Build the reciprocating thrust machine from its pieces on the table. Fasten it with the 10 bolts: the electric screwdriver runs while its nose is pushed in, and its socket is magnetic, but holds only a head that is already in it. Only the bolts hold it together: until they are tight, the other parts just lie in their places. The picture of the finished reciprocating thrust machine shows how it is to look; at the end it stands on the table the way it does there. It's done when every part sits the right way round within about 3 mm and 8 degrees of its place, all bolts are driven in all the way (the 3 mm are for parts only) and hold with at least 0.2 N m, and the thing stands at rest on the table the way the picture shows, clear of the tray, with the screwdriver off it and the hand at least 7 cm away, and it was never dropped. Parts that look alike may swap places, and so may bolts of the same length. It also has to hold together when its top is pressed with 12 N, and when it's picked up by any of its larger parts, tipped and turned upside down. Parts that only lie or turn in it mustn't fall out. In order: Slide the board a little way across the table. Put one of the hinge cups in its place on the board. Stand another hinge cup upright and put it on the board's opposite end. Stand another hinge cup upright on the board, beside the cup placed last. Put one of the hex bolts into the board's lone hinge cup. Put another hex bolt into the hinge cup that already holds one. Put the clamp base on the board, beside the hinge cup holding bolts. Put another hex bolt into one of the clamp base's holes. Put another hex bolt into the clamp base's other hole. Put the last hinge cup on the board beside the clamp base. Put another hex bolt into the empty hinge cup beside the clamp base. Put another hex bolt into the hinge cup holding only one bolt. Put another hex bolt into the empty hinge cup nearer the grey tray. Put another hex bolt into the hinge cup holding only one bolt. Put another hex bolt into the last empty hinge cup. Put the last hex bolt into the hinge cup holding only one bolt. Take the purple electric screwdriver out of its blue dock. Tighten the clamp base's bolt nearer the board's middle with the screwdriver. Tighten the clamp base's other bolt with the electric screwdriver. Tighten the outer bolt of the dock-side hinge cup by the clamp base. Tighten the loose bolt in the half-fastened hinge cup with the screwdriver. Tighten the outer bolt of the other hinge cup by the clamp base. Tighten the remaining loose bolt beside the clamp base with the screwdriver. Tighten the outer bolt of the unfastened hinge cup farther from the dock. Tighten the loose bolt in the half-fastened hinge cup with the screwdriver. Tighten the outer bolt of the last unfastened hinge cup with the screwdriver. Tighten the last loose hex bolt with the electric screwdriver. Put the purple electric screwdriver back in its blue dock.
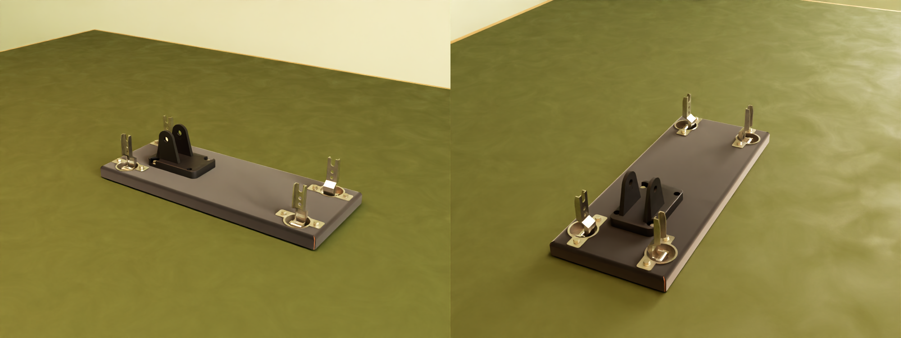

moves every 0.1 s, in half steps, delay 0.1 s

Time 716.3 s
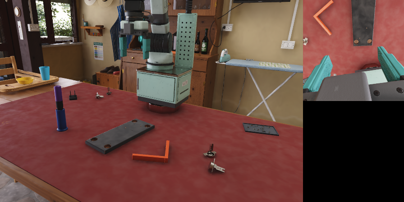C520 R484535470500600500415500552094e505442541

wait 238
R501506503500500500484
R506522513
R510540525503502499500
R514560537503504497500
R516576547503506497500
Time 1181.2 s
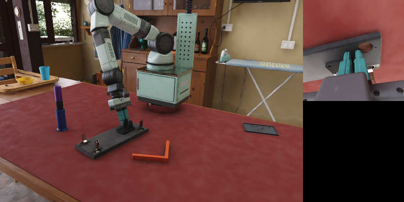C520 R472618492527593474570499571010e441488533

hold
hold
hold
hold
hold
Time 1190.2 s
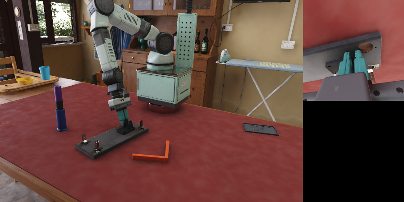C520 R472618492527593474570499571010e441488533

R498500499
R495486502
R493468508
R493452512
R494442515
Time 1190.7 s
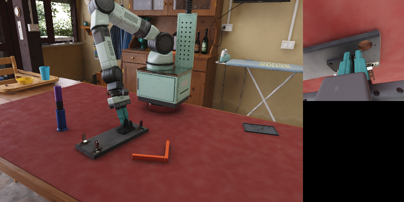C520 R471614492527593474570499571010e441485536

R518452515502490505500
R550474515507478509500
R580492514512470513500
R593498514513470516500
R572500508508478512500
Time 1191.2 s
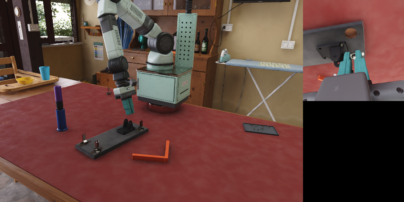C520 R480605496524595482561500580010e453472531

R528500504504490506500
hold
hold
hold
hold
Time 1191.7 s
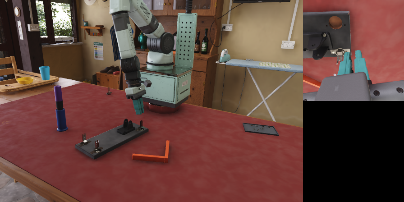C520 R489605497520597488552500585010e465469521

hold
Re492504505
Re492504505
Re490504505
Re490504505
Re489504506
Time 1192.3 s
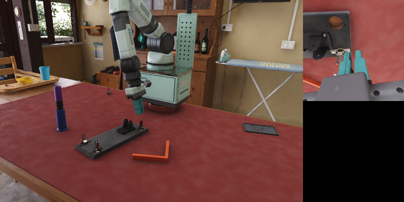C520 R489605497520597488552499585010e465469521

Re488504508
R521500502501494503504e502502494
R560502506506482511500e541498464
R599502514510468519500e590494434
R628502523513458527500
R637502529514454531500
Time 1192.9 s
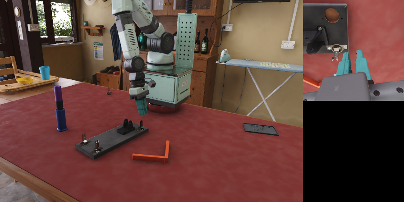C520 R495605497518598489547501588014e469469517

R621500525511458528500
R599500514507466522500
R599502510505466521500e671498484
R600504508502466522500
R600504508500466522500
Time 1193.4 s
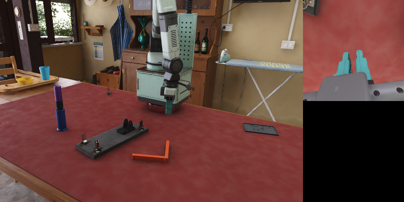C520 R528606502494600501509500600014e523467503

R600502508500468522500
R604502508498466521500
R602500507497466520500
R602500507496466522500
R600500506494468521500
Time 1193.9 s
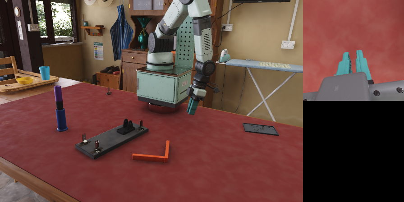C520 R552606504476597495480500598014e543471505

R600500506492468521500
R603498505492466521500
R601498504491466518500
R606498504489466517500
R606498504487466518500
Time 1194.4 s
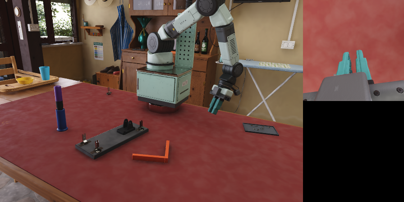C520 R579606505462590480452499587014e564481510

R606498504487466518500
R606498504485466516500
R604498503484468513500
R604498501482466513500
R607500500482466513500
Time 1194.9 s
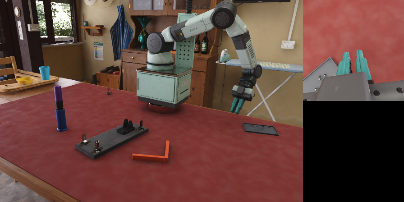C520 R607605506458580457427499569014e584494522

R609498501481466512500
R603498501481468510500
R598502501481468510500
R578508498485472507500
R552516494488480504500
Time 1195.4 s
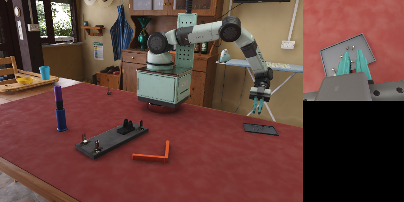C520 R635605507466566433410499544014e597509537

R532524489493488502500
R515528489
R504524489
R500516494
R498512495
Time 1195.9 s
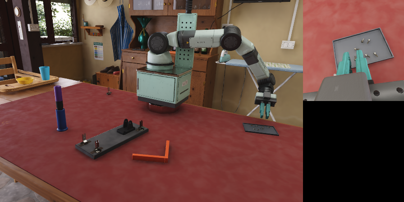C520 R643611505472562427407499536014e601519541

R500506496
R499504497
hold
R500500500
hold
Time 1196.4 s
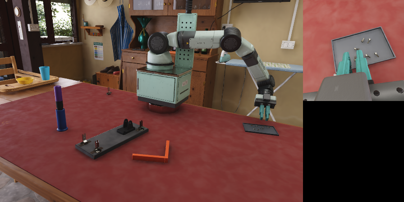C520 R643612504472562427406499535014e601520541

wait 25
R500510496
R497524490498502499500
R495532490
R497528492
R498518493
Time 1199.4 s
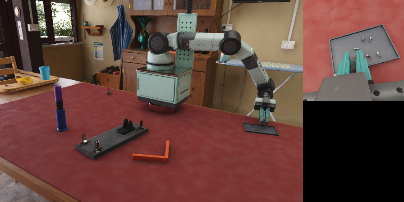C520 R642617502471562427407500536014e601524541

R498514495
R499508497
R500506500
hold
hold
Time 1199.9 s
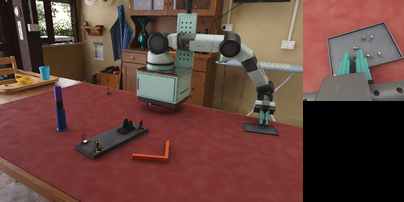C520 R642620501471562427407500536014e601527540

hold
hold
hold
hold
hold
hold
hold
hold
hold
hold
hold
hold
hold
hold
hold
hold
hold
hold
hold
hold
hold
R500500500500500500486
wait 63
R500494500
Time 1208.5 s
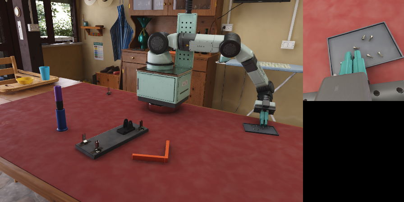C520 R642620502471562427407500536006e601527541

R502480505
R502464511e500462506
R491452514503498499500
R471452508507492498500
R443470493511486498500
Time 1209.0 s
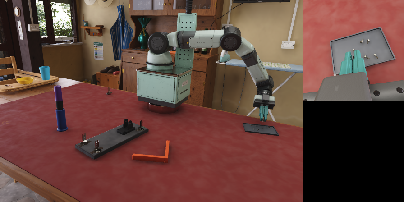C520 R641612504473563427406500535006e601519541

R422488485514484497500
R409494480517482496500
R403494478519480496500
R400496477519480496500
R399496479518480498500
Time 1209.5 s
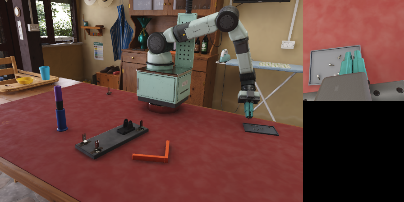C520 R619608499488573433402500518006e590496529

R398496480520480499500
R402494482520480499500
R401494479519478501500
R402496477519478501500
R400498477519480501500
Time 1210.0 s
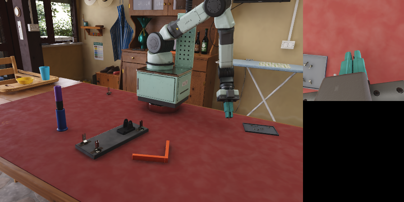C520 R592607494501584446400500498006e572481518

R399496479518480503500
R398496480518480503500
R398496480518478503500
R399494479518478505500
R401494479518480505500
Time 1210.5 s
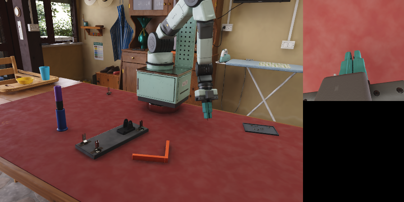C520 R563606488509593463403500477006e543471505

R399496479518480505500
R396496480517478506500
R396496480517478506500
R398494480517480506500
R398494480516480508500
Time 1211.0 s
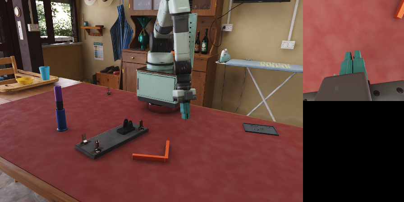C520 R538605483510597479408501460006e523468503

R398494480515480510500
R396492482515478510500
R396492480515478510500
R395492477515480510500
R395494477515480512500
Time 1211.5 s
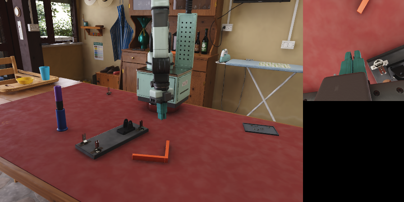C520 R511603478505600494418501443006e507466504

R395496479515480512500
R398496480515480512500
R398496480512480513500
R412498484510482512500
R430506486509486510500e493522485
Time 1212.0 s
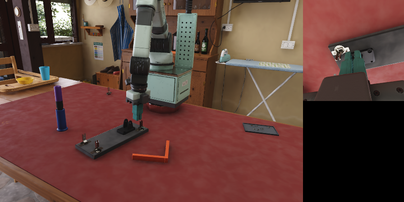C520 R481601472493599508431501428006e497470502

R454520491506490507500
R474536494502494505500
R484544498
R494538500
R497528501
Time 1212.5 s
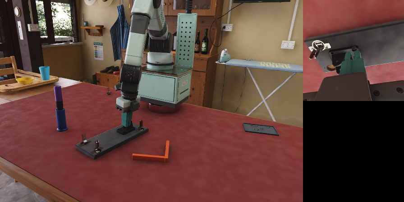C520 R474610471489599511435501424005e495478497

R500518500
R500512500
R500506500
R500504500
hold
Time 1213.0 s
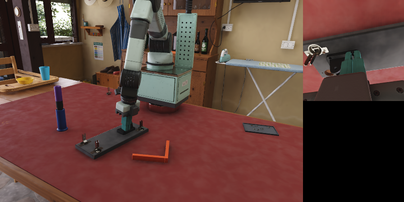C520 R474613471489599510435500424005e495480495

hold
hold
hold
hold
hold
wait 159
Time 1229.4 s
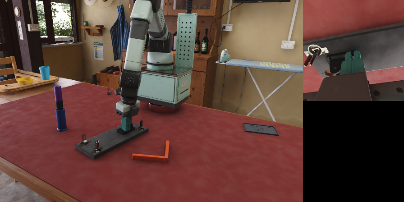C520 R474613471489599510435500424004e495480495

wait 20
R503504497496498494500
R504508495493498491500
R501510496493498491500
R503508499
R501506498
R500506500
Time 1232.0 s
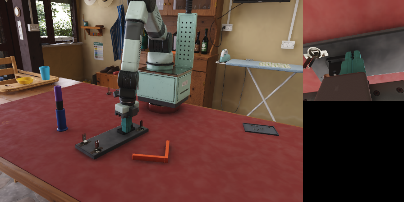C520 R475615471494600506436501423004e490481496

hold
R500502500
R500502500
hold
R500502500
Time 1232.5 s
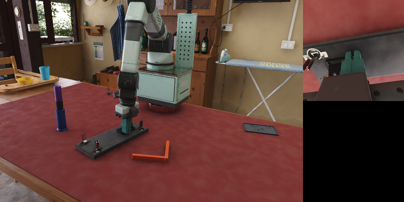C520 R475616471494600506436501423004e489482496

hold
R500500500
hold
hold
hold
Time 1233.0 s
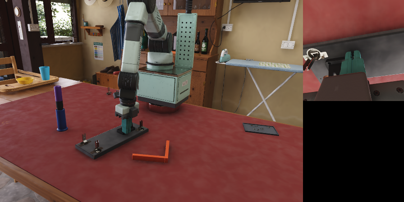C520 R475616471494600506436501423004e489482496

hold
hold
hold
hold
hold
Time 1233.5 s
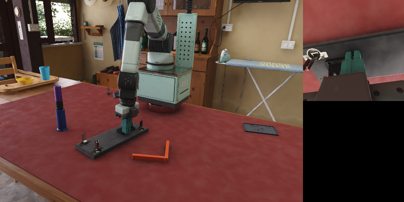C520 R475616471494600506436501423004e489482496

hold
hold
hold
hold
hold
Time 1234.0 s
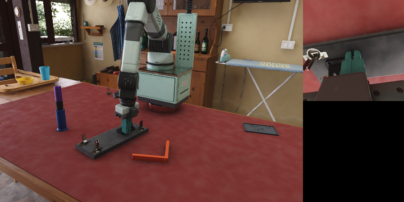C520 R475616471494600506436501423004e489482496

hold
hold
hold
hold
hold
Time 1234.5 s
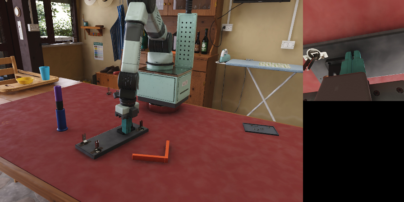C520 R475616471494600506436501423004e489482496

hold
hold
hold
hold
hold
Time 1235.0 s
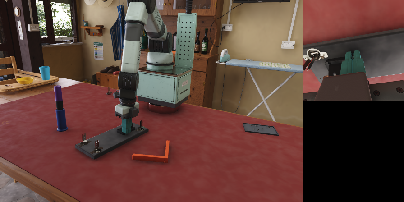C520 R475616471494600506436501423004e489482496

hold
hold
hold
R499500502
hold
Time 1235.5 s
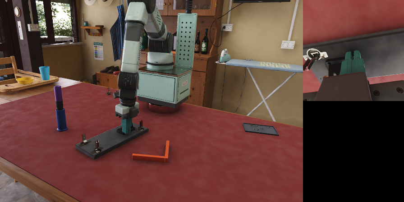C520 R475616471494600506436501423004e489482496

R497502501
R497504501
R497504501501500503500
R497504501504500506500
R497506501506500507500
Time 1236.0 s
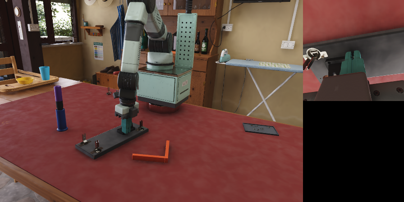C520 R474616471494600506436501423004e490482496

R499504502506502507500
R500506500505500508500
R500502500500500500500
hold
R500498500497500497500
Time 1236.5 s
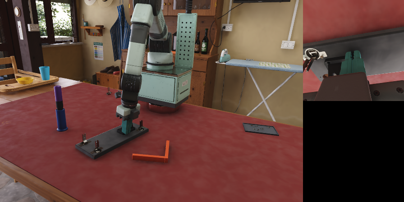C520 R474616471489599510436501424004e495483493

R500498500
hold
hold
hold
hold
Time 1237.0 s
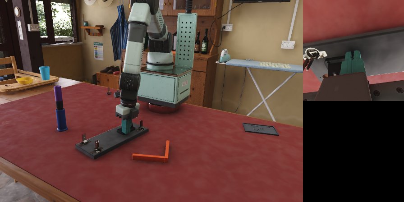C520 R474616471491599509436501424004e493482494

hold
hold
R499502502501500503500
R499504502504500506500
R500504500507500509500
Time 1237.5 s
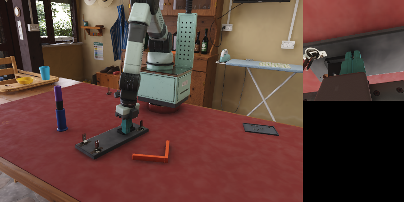C520 R474616471490599509436501424004e494483494

R501504498505500508500
R500504500502500505500
hold
hold
hold
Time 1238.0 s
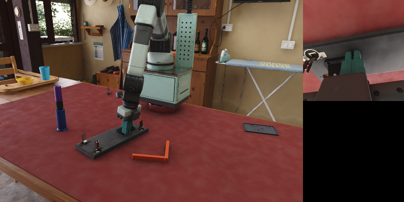C520 R474617471485598513435500424004e499484492

hold
hold
hold
hold
hold
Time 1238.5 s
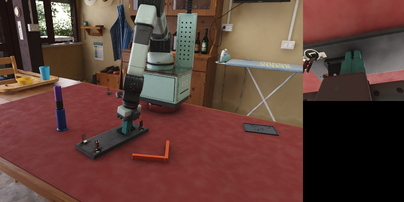C520 R474617471485598513435500424004e499484492

hold
hold
hold
hold
hold
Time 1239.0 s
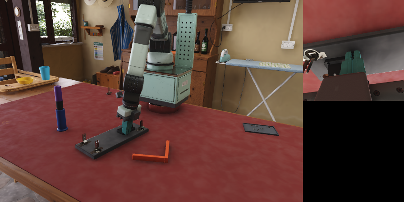C520 R474617471485598513435500424004e499484492

hold
hold
hold
hold
hold
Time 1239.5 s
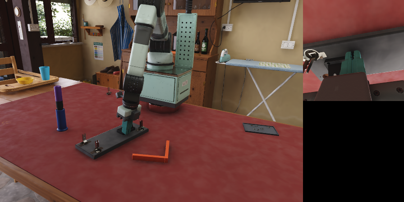C520 R474617471485598513435500424004e499484492

hold
hold
hold
hold
hold
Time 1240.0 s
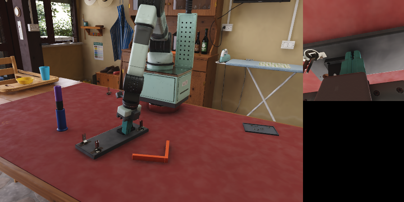C520 R474617471485598513435500424004e499484492

hold
hold
hold
hold
R500502500500500500514
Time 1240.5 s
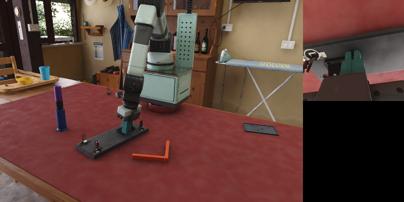C520 R474617471485598513435500424004e499484492

R500502500500500500505
hold
hold
hold
hold
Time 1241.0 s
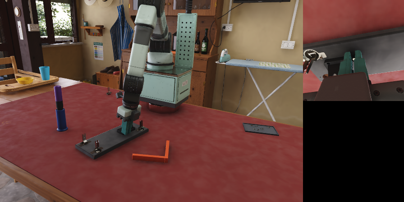C520 R474617471484598513435500424009e499485492

hold
hold
hold
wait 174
R500492500
R500474500
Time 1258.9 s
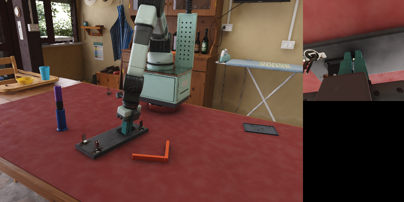C520 R474617471485598513435500424009e499484492

R499456502
R498442506
R487444518501500498500
R469462542501498496500
R452482563502498494500
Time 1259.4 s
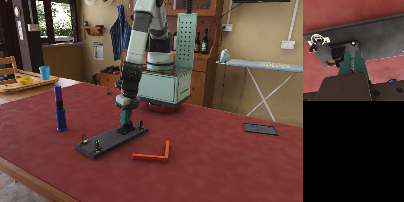C520 R472604474485598513436500423009e499475498

R445492577502498494500
R439496586502496494525
R440500584502496494500
R439500588500496494500
R445500588500496494500
